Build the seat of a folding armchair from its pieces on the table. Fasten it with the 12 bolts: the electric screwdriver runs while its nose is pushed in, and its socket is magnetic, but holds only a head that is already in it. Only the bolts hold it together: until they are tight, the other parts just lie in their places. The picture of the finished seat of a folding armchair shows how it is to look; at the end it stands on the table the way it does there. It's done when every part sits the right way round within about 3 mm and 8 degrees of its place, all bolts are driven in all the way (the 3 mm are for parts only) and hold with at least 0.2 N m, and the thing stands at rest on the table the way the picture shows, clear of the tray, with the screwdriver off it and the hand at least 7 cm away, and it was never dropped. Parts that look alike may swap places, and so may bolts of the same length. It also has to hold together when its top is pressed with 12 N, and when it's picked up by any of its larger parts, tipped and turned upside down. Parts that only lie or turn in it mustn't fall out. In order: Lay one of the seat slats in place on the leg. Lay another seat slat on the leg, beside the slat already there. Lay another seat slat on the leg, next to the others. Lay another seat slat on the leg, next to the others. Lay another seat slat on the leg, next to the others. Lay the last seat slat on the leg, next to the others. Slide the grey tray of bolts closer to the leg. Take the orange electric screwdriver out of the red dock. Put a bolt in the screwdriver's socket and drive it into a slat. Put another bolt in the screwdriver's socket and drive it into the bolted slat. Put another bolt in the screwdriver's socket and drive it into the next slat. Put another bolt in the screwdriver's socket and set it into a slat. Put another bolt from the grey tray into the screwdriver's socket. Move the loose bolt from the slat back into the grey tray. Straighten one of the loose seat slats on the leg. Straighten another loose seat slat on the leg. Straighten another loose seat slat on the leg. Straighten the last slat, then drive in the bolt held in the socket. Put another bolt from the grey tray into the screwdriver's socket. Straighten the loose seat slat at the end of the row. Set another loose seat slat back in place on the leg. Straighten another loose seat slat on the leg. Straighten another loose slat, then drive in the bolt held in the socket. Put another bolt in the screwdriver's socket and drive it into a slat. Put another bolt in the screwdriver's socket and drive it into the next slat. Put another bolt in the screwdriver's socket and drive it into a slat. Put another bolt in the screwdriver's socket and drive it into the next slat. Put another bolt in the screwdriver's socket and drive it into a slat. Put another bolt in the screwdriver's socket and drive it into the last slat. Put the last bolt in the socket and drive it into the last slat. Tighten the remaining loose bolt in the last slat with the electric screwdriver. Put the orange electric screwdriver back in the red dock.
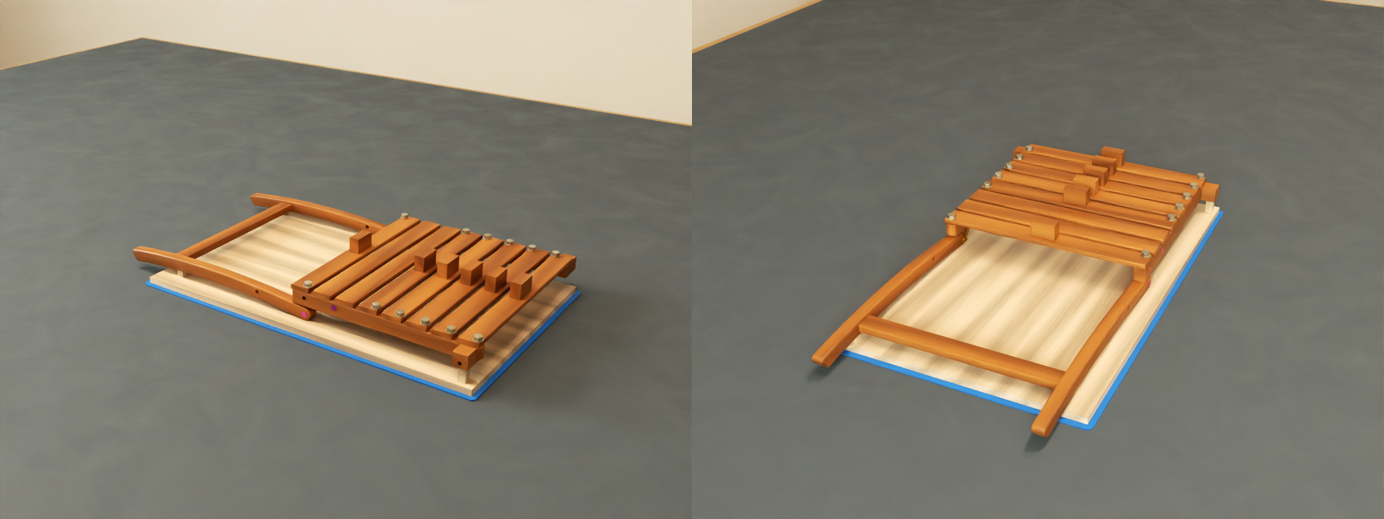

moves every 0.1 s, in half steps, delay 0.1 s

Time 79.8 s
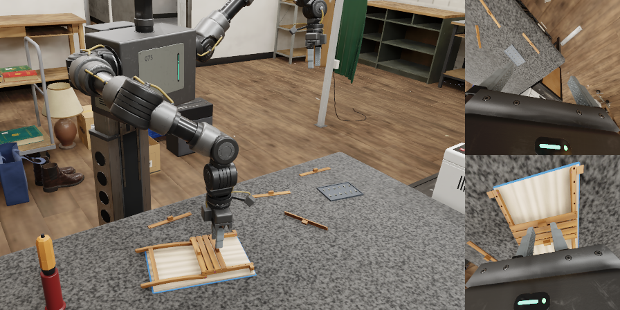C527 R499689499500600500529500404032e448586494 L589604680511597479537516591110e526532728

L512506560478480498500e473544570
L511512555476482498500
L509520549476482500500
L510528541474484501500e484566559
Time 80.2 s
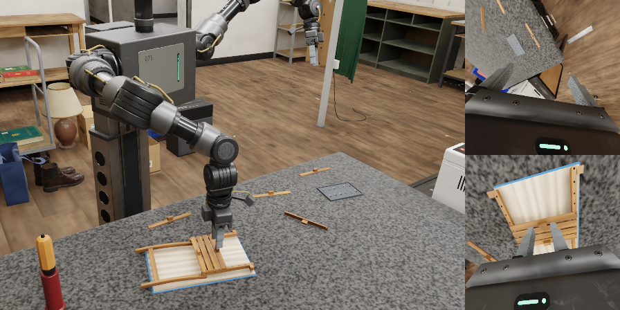C527 R499689499500600500529500404032e448586494 L591607692516592464526531591110e521543742

L511536531474486503500
L512542517472488503500
L514544503472490503500
L513546491472492503500e509588531
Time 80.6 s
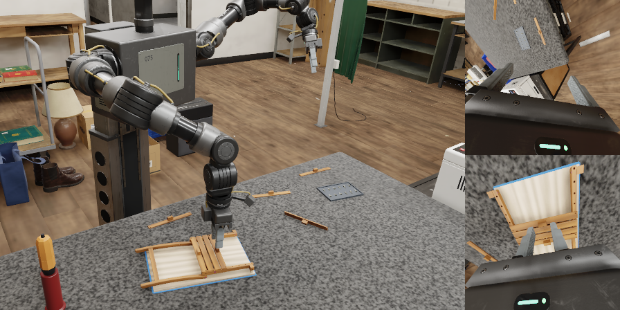C527 R499689499500600500529500404032e448586494 L594614696518584448517549585110e520558752

L515548475473496505500e516590520
L516548457473500505500e525590509
L518544443473502505500e532586497
L519534428476504504500e539578488
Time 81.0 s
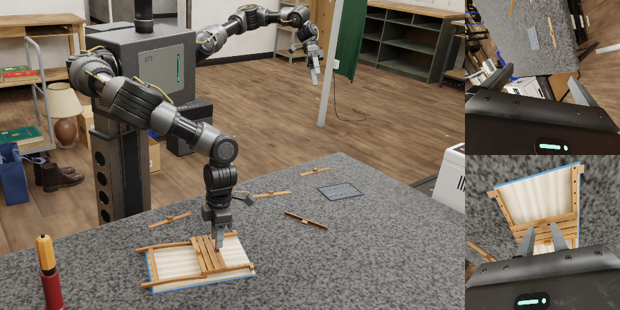C527 R499689499500600500529500404032e448586494 L596623690516574435514563576110e523572754

L519528415478508502500e547572477
L518520401480512500500
L519510393482514500500
L515498387484516498500e558540447
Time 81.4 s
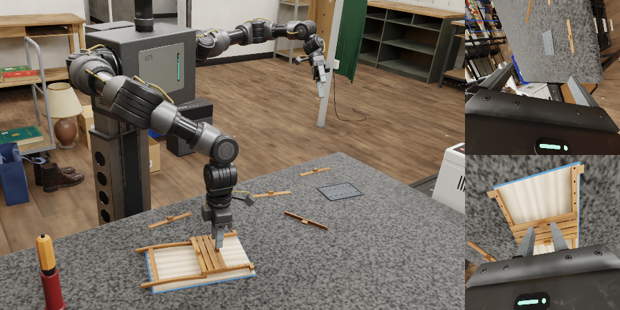C527 R499689499500600500529500404032e448586494 L601628670509563423519575563110e535588748

L512488385488516497500e558526442
L505484386492520495500e557510437
L499486389499522494500e557496433
L491488395505526490500
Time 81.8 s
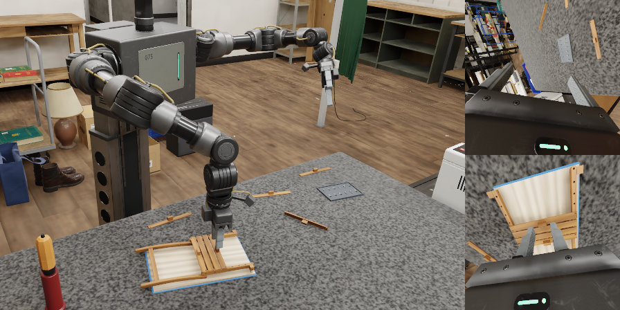C527 R499690499499600500529500404032e448586494 L602627651502558419527578556110e544592739

L479496405513530487500e552470427
L471518429522534486500e543460430
L469526453525536486500e535452435
L468532477529534487500e528454441
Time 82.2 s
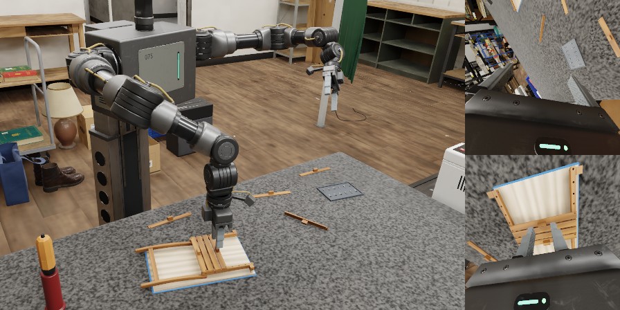C527 R499690499499600500529500404032e448586494 L598629632488569428548567556110e556585721

L475528493532532485500e522448446
L477526506534532485500e516442445
L484520517534528485500e511444449
L492508521534526485500e507442450
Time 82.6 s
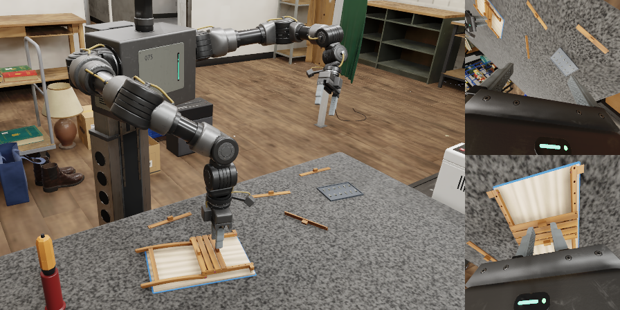C527 R499690499499600500529500404032e448586494 L594634632482582446564551557110e559577713

L496500524532522485500e503436452
L501496528531520487500
L507488529529516487500e496440455
L509484527527512487500e492438457
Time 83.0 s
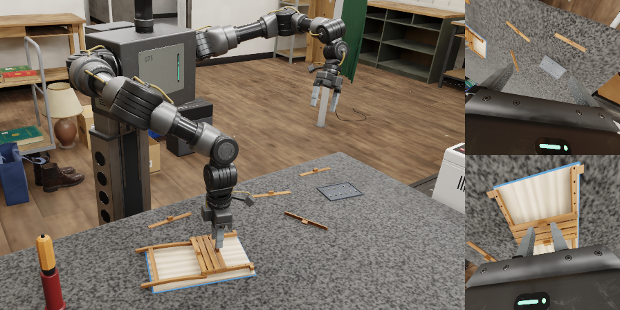C527 R499689499500600500529500404032e448586494 L593633638485594470578530555110e559563702

L511480527525510486500
L513476527525508486500e487448465
L516474526523506486500
L514474523519506488500e485452472
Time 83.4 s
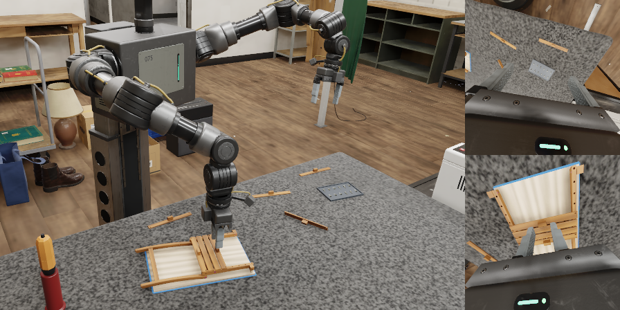C527 R499689499500600500529500404032e448586494 L596629643492599487583514554110e557552695

L512476523517504490500
L512476521513502491500
L510480517511502493500e489474485
L507484513509500495500
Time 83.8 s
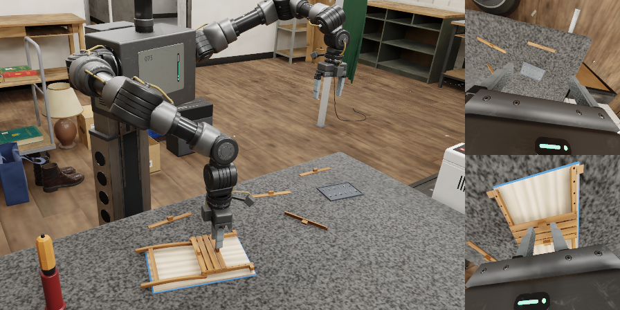C527 R499689499500600500529500404032e448586494 L599624647498600496585503553110e555546692

L503490510506500497500
L502494504
L502498502502500498500
hold
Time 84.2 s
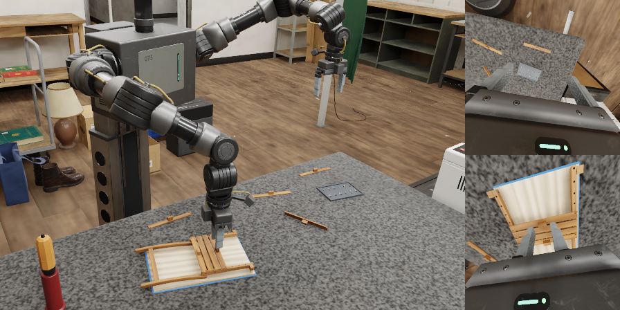C527 R499689499500600500529500404032e448586494 L599623648500600500585500553110e554544691

hold
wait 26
R498496502 L500502500500500500460
R494486503 L500514500500500500460
R487468511 L500534500500500500460
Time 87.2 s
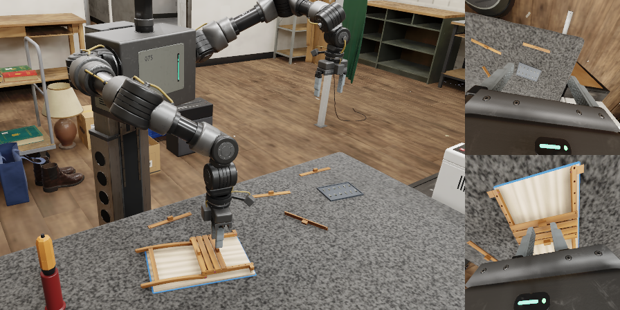C527 R498688499500600500529500404032e447585494 L599624648500600500585500553095e554545690

R474444521 L500560500500500500460
R463424530 L502584500500500500460
R454410534 L500598502500500500472
R450404535e451428487 L500602500e527574513
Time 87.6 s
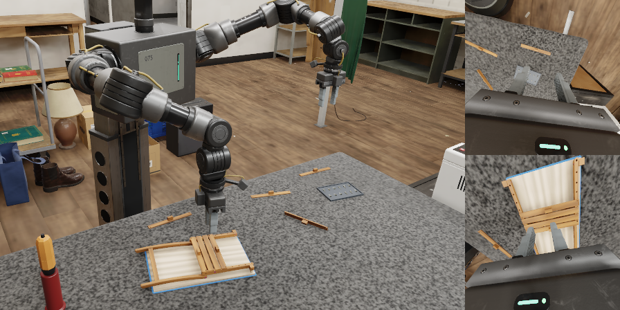C527 R493677504500600499529499404032e443579492 L599637648500600500585500553044e557550691

R450404537 L498606500
R450410539 L498608504e523582510
R452412539 L500606504
R454412538 L502606502e518580504
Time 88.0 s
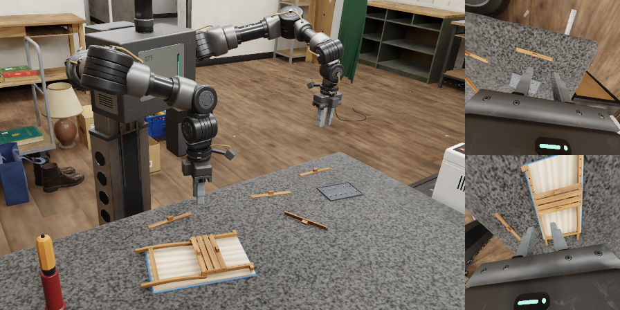C527 R482656512500600499529499404032e431563489 L599661649500600500585500553038e563569693

R454414538 L502602498
R458422534 L500602498
R467442525 L500600500
R478464516 L500588502
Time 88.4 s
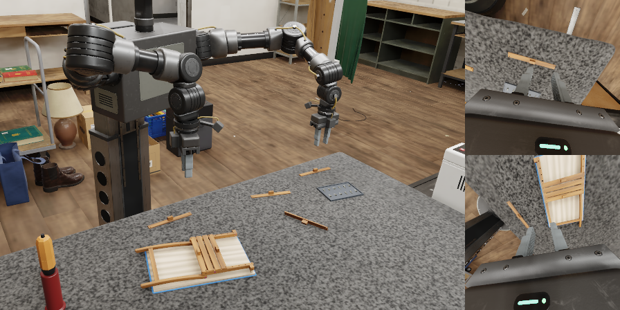C527 R474641518501600499529499404032e423552490 L599681649500600500585500553038e566583690

R489484507 L500564502
L498538502
L498516500
hold
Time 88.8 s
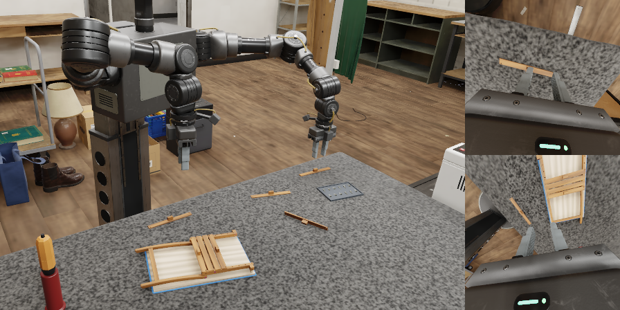C527 R473639519500600499529500404032e422551490 L599691649500600500585500553038e566589689

hold
L500498500
hold
hold
R498500500 L500500496 B500500494
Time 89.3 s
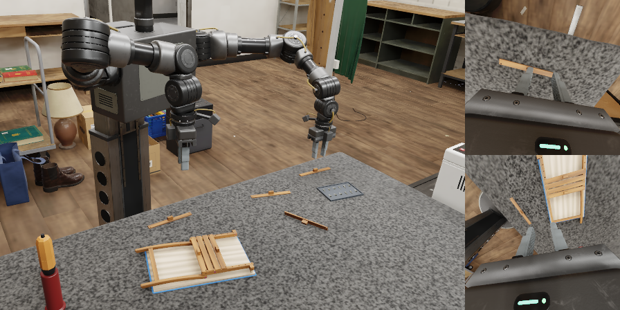C527 R473639519500600500529500404032e422551490 L599691649500600500585500553038e566588689

R486500495500504500500 L500500480500504500500 B500500482
R473500487500506500500 L500498458500508500500 B500500474
R469500485500506498500e468496495 L499496454500508500500 B500500478
R488500495 L497498486500502500500
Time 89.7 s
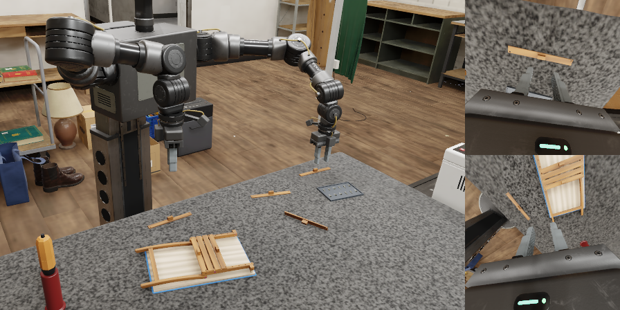C527 R462639514500600500520500402032e410551489 L600690632500600500589500545038e569589675

R517498510500496500500 L501502528500496500500
R532496517500494502500 L505504549500492500500
R527498515500494502500 L504504539
L500500516
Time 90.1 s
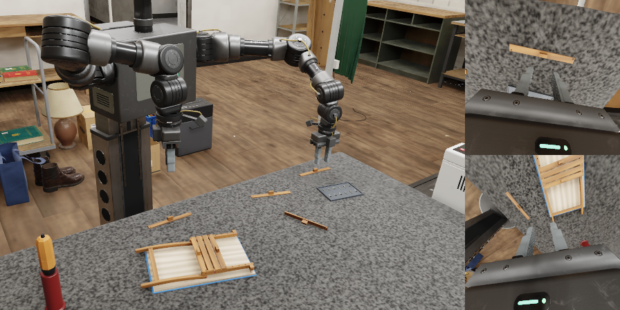C527 R466639517499600499523500403032e413551491 L600691638500600500588500548038e569589680

R499502494 L496496500500500500500
hold
hold
hold
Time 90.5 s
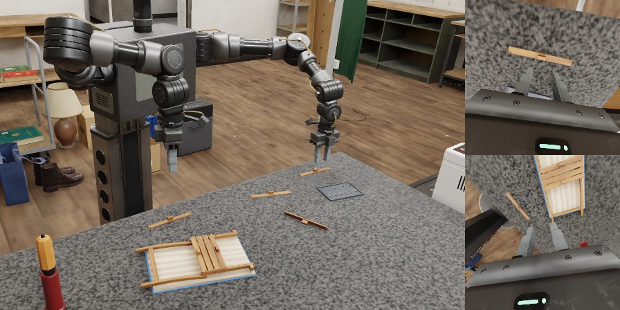C527 R465639516500600500523500403032e413551491 L600690637500600500588500548038e569589680

hold
hold
hold
hold
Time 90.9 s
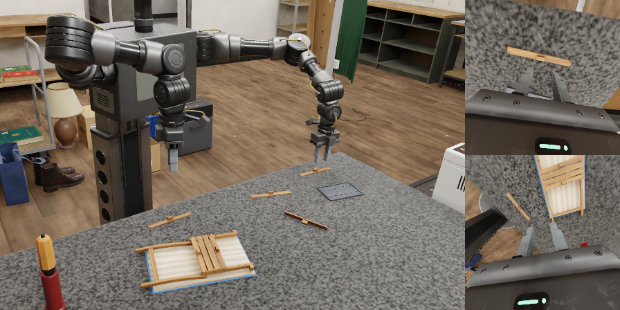C527 R465639516500600500523500403032e413551491 L600691638500600500588500548038e569589680

hold
hold
hold
hold
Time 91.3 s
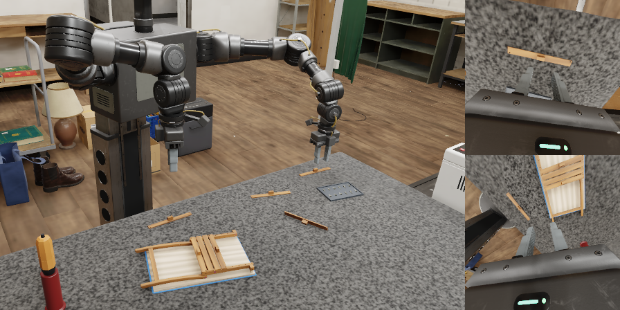C527 R466639516500600500523500403032e413551491 L600691638500600500588500548038e569589680

hold
hold
hold
hold
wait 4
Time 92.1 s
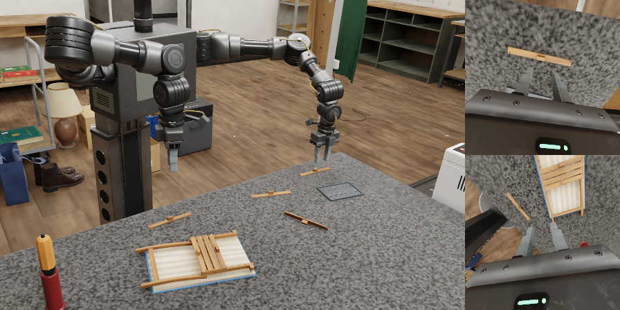C527 R466639516500600500523500403032e413551491 L600691638500600500588500548038e569589680

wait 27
L496506504
L491514505
L485528511
L483538512
L485540513500498500500
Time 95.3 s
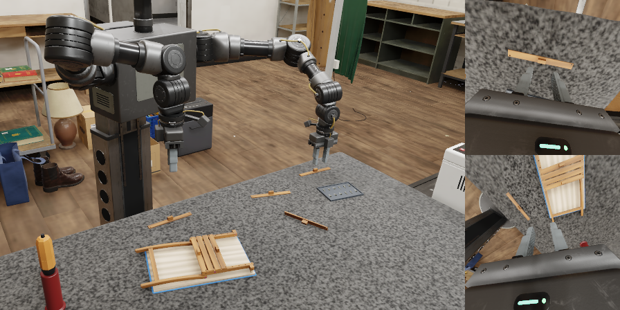C527 R466639516500600500523500403032e413551491 L598695639500600500588500548038e569592682

L489536507
L494528501
L496524500
L500514500
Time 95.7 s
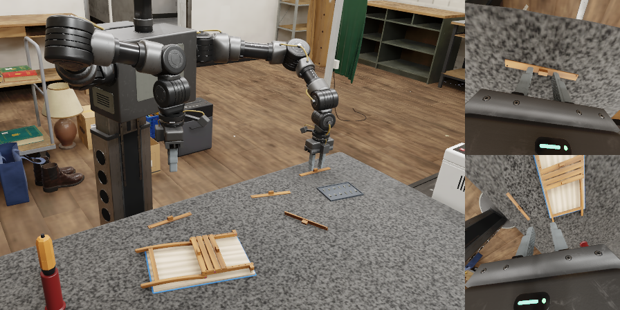C527 R466639516500600500523500403032e413551491 L596701640500600500588500548038e569596682

hold
L500500500
L498498500500500500462
hold
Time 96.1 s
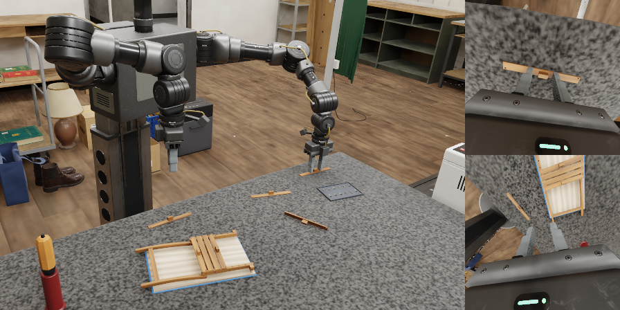C527 R466639516500600500523500403032e413551491 L596703640500600500588500548038e569596682

L500500500
hold
hold
hold
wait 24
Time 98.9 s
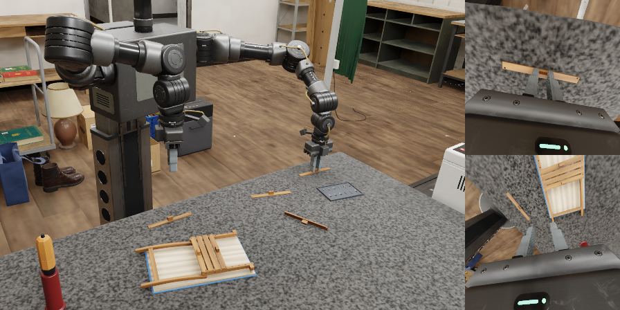C527 R466639516500600500523500403032e413551491 L596703640500600500588500548017e569596682

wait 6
L500498498
L499488494500502500500
L495474485500504500500
L488454475500508500500
L482442462500514500500
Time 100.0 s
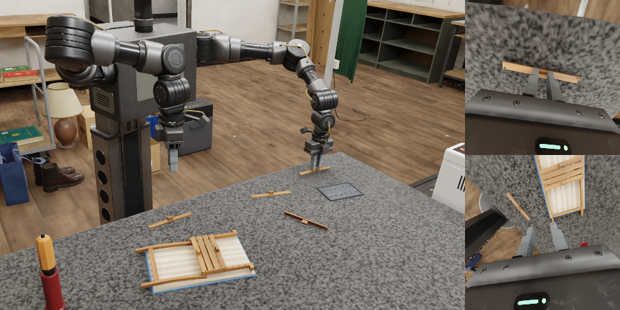C527 R466639516500600500523500403032e413551491 L595699639500600500588500547017e569595681

L474450443500524500500e501464468
Re500500500 L467468428500532500500
L462484418500540500500
L461490412500544500500
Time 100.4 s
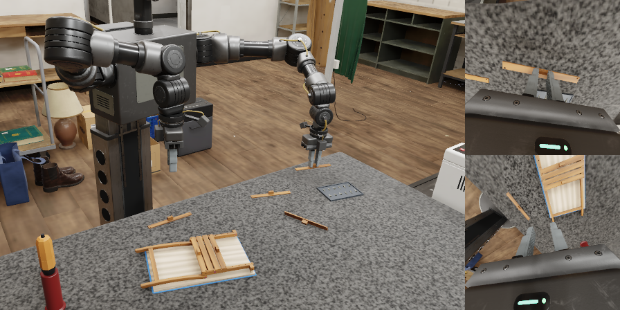C527 R466639516500600500523500403032e413550491 L589690624500600500596500526017e569587672

L461498412500544500500
L461492410500544500500
L459492409500544500500
L455492409500544500500
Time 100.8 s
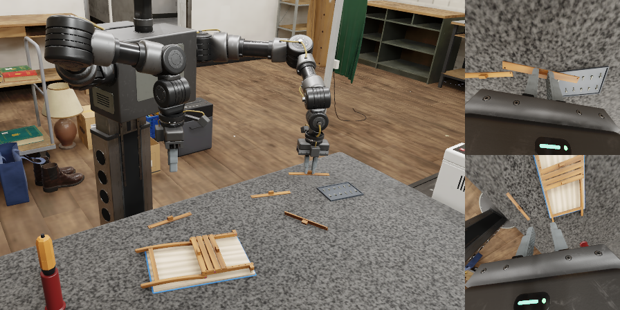C527 R466639516500600500523500403032e414551491 L581689606500600500600500496017e568586656

L455494409500542500500
L455494409500542500500
L457494405500544500500
L455494403498544500500e461494408
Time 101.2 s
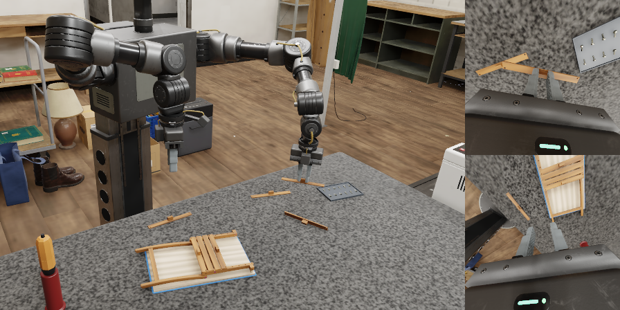C527 R466639516500600500523500403032e414550491 L572688588500600500594500466017e563586639

Re500500500 L453492403498544500500
L455490405498542500500
L462494418500538500500
L473488431500532500500
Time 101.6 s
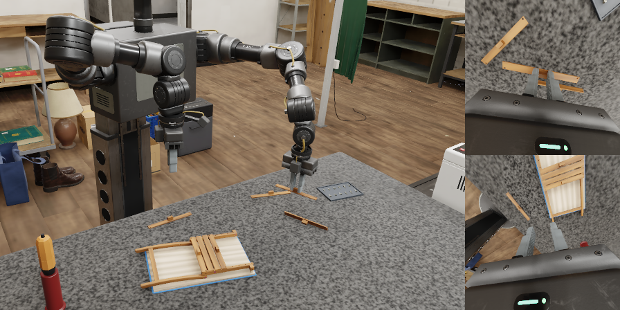C527 R465639516500600500523500403032e413551491 L564686569500600500580500441017e554586622

L481496454500524500500
L487498473498514500500
L493500489
L498500498500502500500
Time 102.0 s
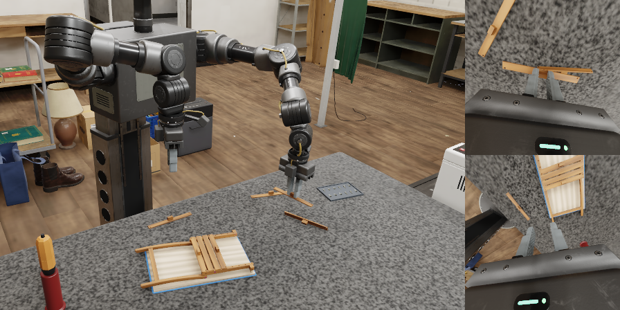C527 R465639516500600500523500403032e413550491 L561686562500600500573500432017e550586616

hold
hold
hold
hold
